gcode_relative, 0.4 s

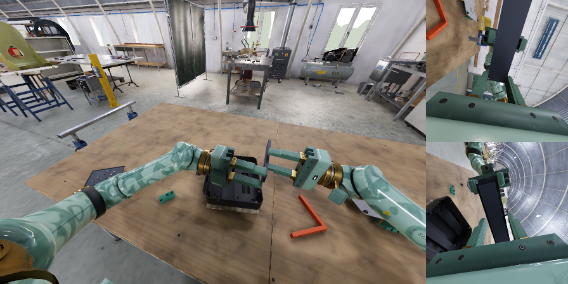R 502 -12 272, 0 100 0, 0 0 100, 46. L 428 10 270, 1 -100 0, 0 0 100, 38. Base. Head 22 38. Camera 176 32 556, 73 30 -61, 37 -93 0

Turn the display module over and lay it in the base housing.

T1 G91 G1 X-0.4 Y-10.6 Z0.8
T2 G91 G1 X0.0 Y0.0 Z0.0 A0.0 B0.0 C0.0 S28.1
